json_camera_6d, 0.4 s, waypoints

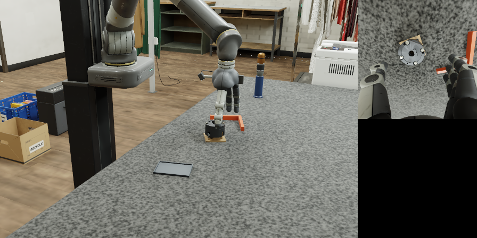R 169 -21 1396, 0 94 35, 34 -32 88, 152, tips 0 -89 177, 30 86 179, 0 86 179, -30 86 178. Base. Camera 1339, 0 -93 -36
{"arm": {"position": [0.169, -0.021, 1.396], "rotation": [-0.940, -0.119, 0.319, 0.340, -0.325, 0.882], "gripper": 0.152, "thumb": [0.000, -0.089, 0.177], "index": [0.030, 0.086, 0.179], "middle": [0.000, 0.086, 0.179], "ring": [-0.030, 0.086, 0.178]}, "base": [0.000, 0.000, 0.000]}

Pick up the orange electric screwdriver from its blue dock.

{"arm": {"position": [0.186, -0.047, 1.443], "rotation": [-0.994, 0.049, -0.095, -0.102, -0.155, 0.983], "gripper": 0.120, "thumb": [0.000, -0.074, 0.176], "index": [0.030, 0.067, 0.178], "middle": [0.000, 0.068, 0.178], "ring": [-0.030, 0.066, 0.178]}, "base": [0.000, 0.000, 0.000]}
